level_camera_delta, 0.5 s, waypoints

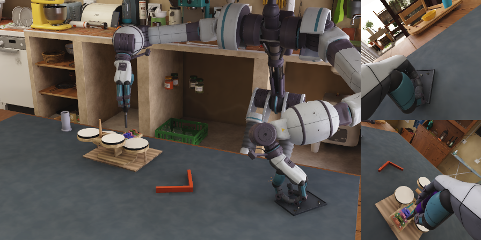R -224 571 1657, 0 100 1, -10 1 -100, 25, tips 22 36 153, 34 81 154, 9 82 154. L 372 785 1226, 0 100 -4, -87 2 49, 0, tips 24 -50 133, 28 -66 135, 9 -54 87. Base. Camera 1547, 0 37 93, 100 0 0

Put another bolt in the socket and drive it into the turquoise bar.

R501499500500501500486t501526491i498489497m499484493 L498492500500501500501t500499500i500502499m500500498 B500500500
